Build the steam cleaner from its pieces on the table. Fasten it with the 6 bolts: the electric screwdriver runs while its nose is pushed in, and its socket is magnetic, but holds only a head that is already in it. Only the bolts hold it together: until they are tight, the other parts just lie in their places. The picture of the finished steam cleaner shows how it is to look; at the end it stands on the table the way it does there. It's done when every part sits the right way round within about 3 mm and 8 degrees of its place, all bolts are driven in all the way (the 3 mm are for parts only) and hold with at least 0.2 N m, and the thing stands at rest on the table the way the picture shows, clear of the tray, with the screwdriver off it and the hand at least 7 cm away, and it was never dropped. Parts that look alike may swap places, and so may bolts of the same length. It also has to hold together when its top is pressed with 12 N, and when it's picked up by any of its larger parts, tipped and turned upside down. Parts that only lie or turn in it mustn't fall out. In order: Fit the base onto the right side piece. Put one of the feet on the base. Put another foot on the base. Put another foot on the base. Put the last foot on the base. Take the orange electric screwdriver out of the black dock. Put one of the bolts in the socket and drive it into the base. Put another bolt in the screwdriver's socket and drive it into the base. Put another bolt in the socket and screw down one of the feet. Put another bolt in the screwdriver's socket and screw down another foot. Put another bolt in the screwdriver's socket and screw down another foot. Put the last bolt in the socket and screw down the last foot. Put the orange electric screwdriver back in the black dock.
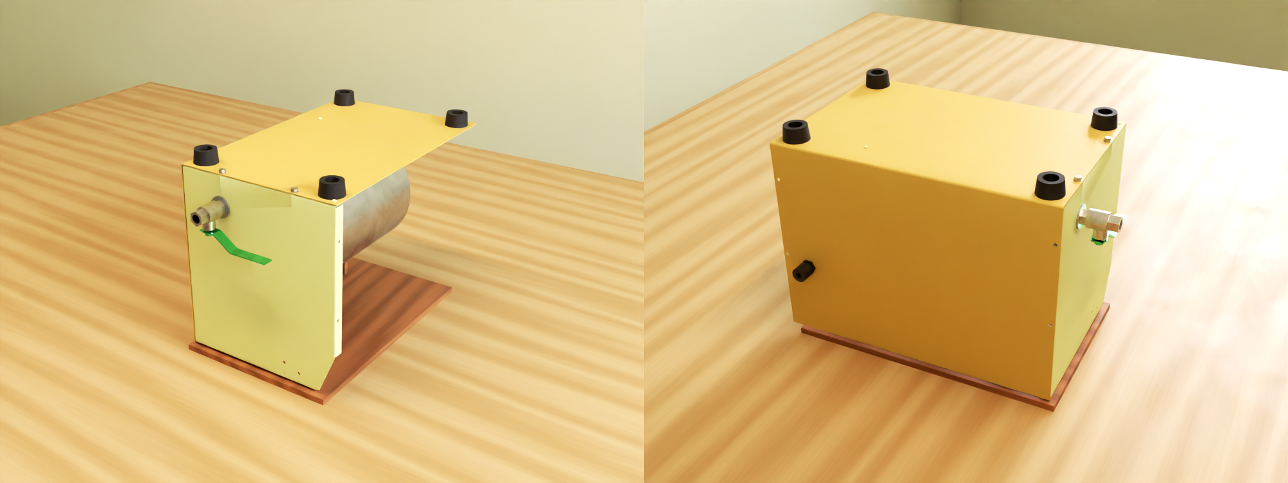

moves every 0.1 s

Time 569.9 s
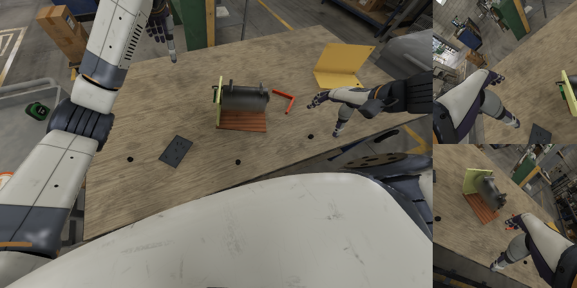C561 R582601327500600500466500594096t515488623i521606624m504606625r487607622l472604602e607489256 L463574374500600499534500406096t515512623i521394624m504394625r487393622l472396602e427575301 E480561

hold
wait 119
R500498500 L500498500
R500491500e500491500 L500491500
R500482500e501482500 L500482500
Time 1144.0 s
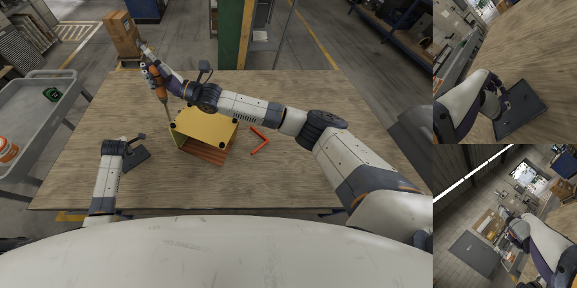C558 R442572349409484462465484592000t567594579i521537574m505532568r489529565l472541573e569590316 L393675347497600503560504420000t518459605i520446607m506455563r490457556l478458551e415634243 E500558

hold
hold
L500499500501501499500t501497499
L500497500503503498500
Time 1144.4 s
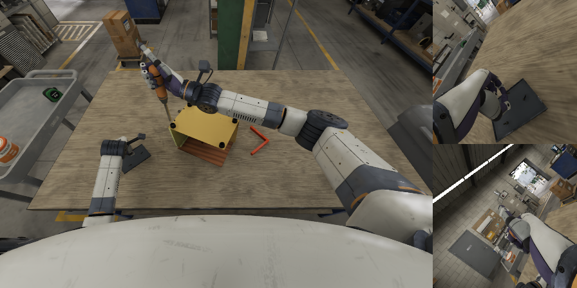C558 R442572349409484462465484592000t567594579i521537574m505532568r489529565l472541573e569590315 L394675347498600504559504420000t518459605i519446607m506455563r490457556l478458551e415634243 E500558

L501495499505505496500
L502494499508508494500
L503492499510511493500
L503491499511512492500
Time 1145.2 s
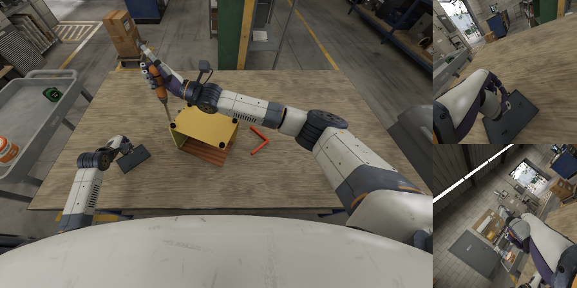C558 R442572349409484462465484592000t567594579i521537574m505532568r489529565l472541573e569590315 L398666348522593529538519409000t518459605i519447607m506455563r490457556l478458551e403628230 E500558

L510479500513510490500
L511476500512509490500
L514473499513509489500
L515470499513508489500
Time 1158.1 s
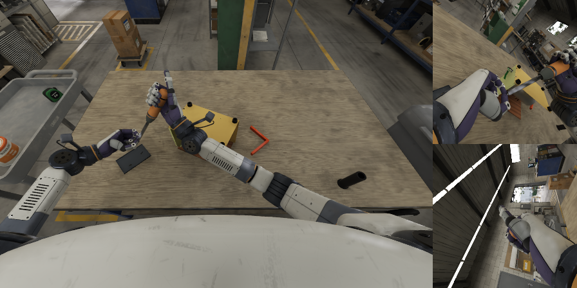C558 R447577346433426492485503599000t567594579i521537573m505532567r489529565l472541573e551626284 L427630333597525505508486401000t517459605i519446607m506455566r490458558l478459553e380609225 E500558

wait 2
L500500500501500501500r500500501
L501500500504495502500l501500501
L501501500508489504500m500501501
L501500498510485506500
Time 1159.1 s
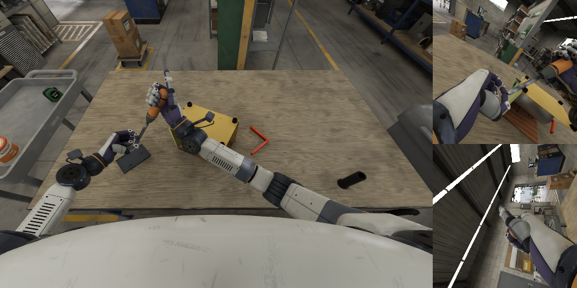C558 R447577346433426492485503599000t567594579i521537573m505532567r489529565l472541573e551626285 L427630334587534535534507406000t517459605i519446607m506456567r490458559l479459554e385610212 E500558

L501498499508485507500e482476495
L501498498509486507500i500504498e473470504
L500499498510485506500t501497499
L500500499511484505500t501496498i501505497m500499499r500500499l500500499
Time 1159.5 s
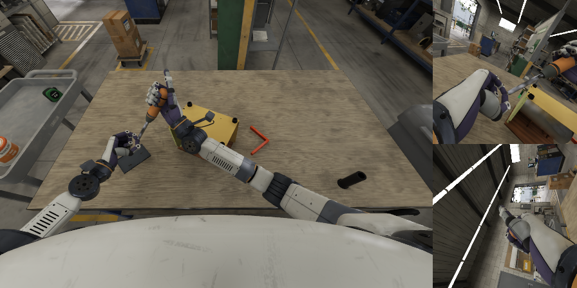C558 R447576346433426492485504599000t567594579i521537573m505532567r489529565l472541573e550626284 L426629335574537556551522417000t518459606i519447607m506456567r490458559l479459554e378601212 E500558

L501499499512484505500t501495497i501505497m500499498
L502499499512485506500t501494497i501506496m500499498r500499498l500500498
L502500499512485506500m500500498r500499498
L501500500512485506500m500500498l500499499
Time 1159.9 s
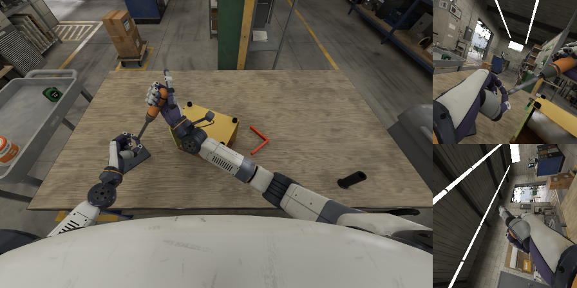C558 R447576346433426492485504599000t567594579i521537573m505532567r489529565l472541573e550626285 L426629335555531578566540437000t518459606i519447607m506455564r490457557l478459552e388610207 E500558

L501500500512485505500r500500499l500499499
L501500500512484505500
L502500499510483505500i501505497r500500499
L503500499509482505500
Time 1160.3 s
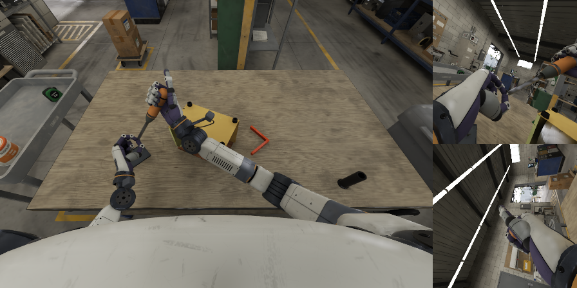C558 R447576346433426492485504599000t567594579i521537573m505532567r489529565l472541573e551626284 L425629335535520592574554460000t518459606i519447607m506455563r490457556l478458551e401620206 E500558

L503499499508481505500
L503499499504483503500
L502499499498486500500
L502499498492489498500e533508494
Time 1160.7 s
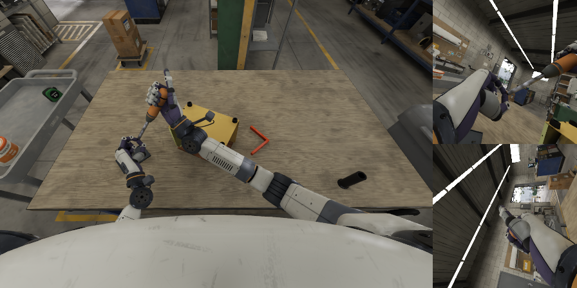C558 R447576346433426492485503599000t567594579i521537573m505532567r489529565l472541573e551626284 L425628335513515598578559480000t517459606i519447607m506455563r490457556l478458551e417627205 E500558

L502498498489490496500
L502498498491493497500e524504497
hold
hold
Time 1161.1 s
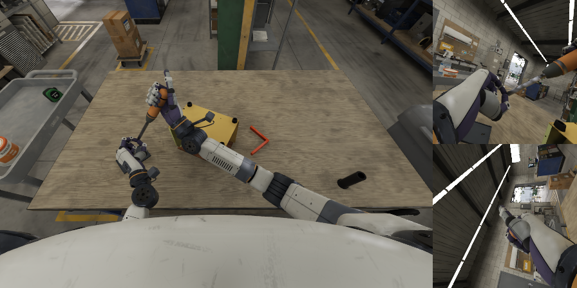C558 R447577346433426492485503599000t567594579i521537573m505532567r489529565l472541573e550626285 L425628334502527596582554483000t518459606i519447607m506455563r490457556l478458551e426629204 E500558

L500501500500500499500
hold
Lt501494496
hold
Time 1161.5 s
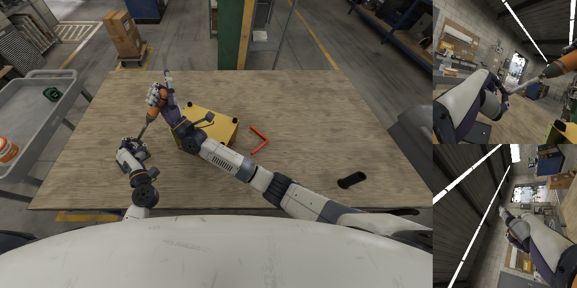C558 R447577346433426492485503599000t567594579i521537573m505532567r489529565l472541573e551626284 L425629334502527596583553483000t518459606i519447607m506455563r490457556l478458551e426629204 E500558

hold
hold
Li501505498
Lt501495497i501504498
Li501503499
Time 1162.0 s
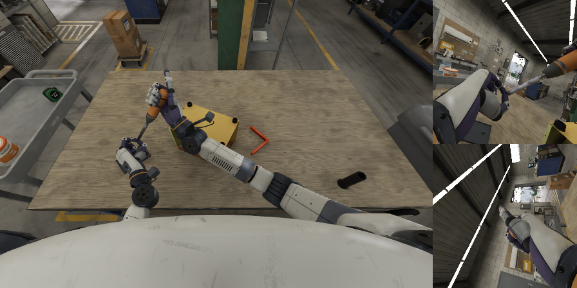C558 R447577346433426492485503599000t567594579i521537573m505532567r489529565l472541573e551626284 L425629334503527596583553483000t518459606i519447607m506455563r490457556l478458551e426629204 E500558

L500500500t501496498
L499501500i500503499
L498502500m500500501r500500501
Rm500503493 L497503499t500497498l501501501
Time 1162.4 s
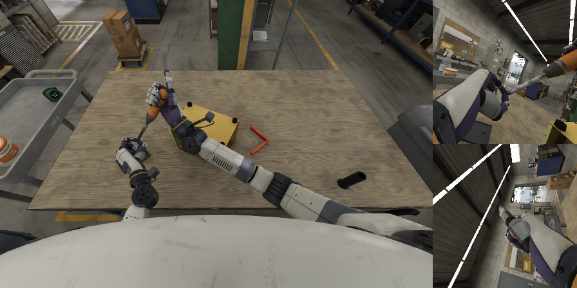C558 R447577346433426492485503599000t567594579i521537573m505532567r489529565l472541573e550626284 L425629334503527596583553483000t518459606i519447607m506455563r490457556l478458551e426629204 E500558

L497504498
L496506498i500502499m500500501r500500501
L497506499l500500501
L497505499m500500502
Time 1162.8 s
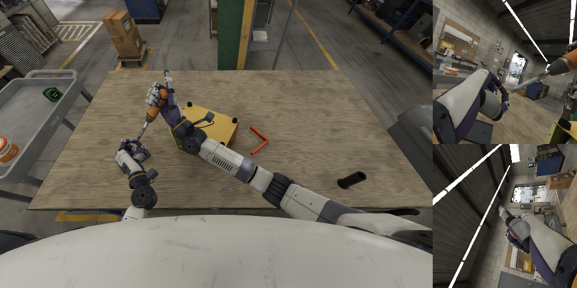C558 R447577346433426492485504599000t567594579i521537573m505532567r489529565l472541573e550626284 L423631334503527596583553483000t518459606i519447607m506456564r490457558l479459552e425629204 E500558

L498503499r500501501
hold
hold
L500500499
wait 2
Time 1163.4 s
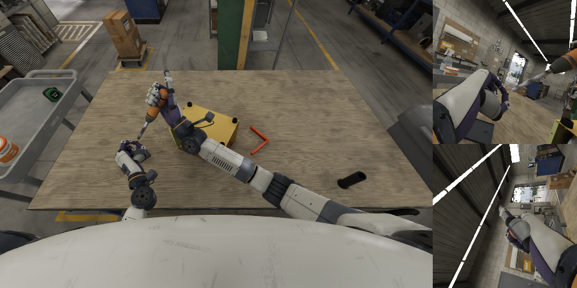C558 R447577346433426492485504599000t567594579i521537573m505532567r489529565l472541573e550626284 L423632333503527596583553483000t518459606i519447607m506456566r490458558l478459553e424629203 E500558

Ll500500501
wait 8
L500500500
hold
hold
Lt500496497i500503498
L500500500498503499500t500495497i501504498m500500499r500499499l501500499
L499499499496506497500m500500498r500499498l501500498
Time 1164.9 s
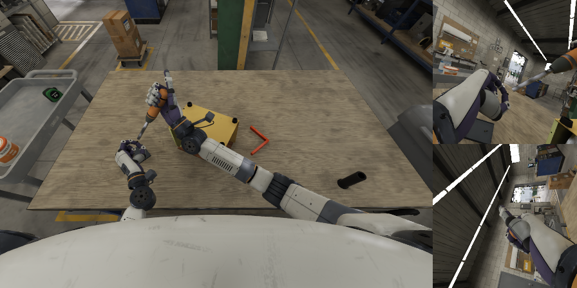C558 R447577346433426492485504599000t567594579i521537573m505532567r489529565l472541573e550626284 L423632333505529596583552480000t518459606i519447607m506456565r490458558l479459553e424628203 E500558

L497499499495510495500
L497500499493513493500l500499499
L497500499493515493500m500499499r499499499l500499499
L497499499492515493500t501495497
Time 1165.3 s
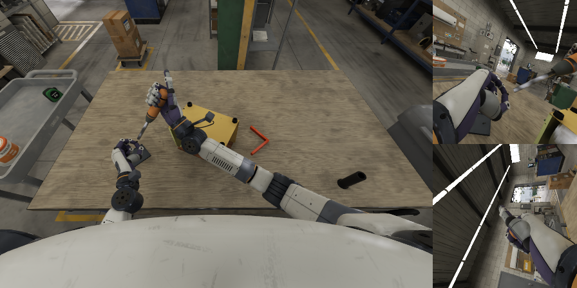C558 R447577346433426492485504599000t567594579i521537573m505532567r489529565l472541573e550626284 L423632333525535590582542461000t518459606i519447607m506455563r490457556l478458551e414624200 E500558

L497499500492515492500
L498498500492515492500
L498500500492515492500
L498500500492515493500
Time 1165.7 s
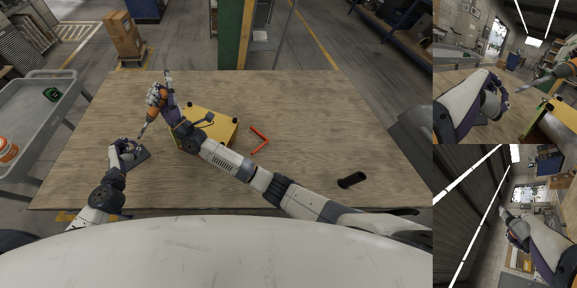C558 R447577346433426492485504599000t567594579i521537573m505532567r489529565l472541573e550626284 L423632333546541579576528441000t518459606i519447607m506455563r490457556l478458551e395613202 E500558

L498500500492515493500
L498499500492515493500
L498500501492515492500
L498500501492515492500
